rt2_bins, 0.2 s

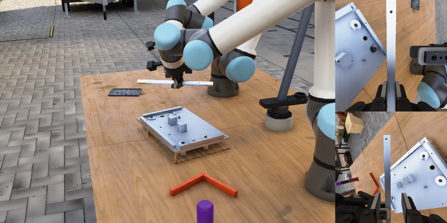R 392 -122 990, 30 64 -70, -30 -63 -71, 34. L 370 -43 969, -30 -64 -71, -30 -64 71, 11. Camera 708 1236 1393, -21 -90 -38, -97 24 -4

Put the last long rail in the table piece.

0 124 111 141 128 142 113 154 126 132 127 135 117 119 255
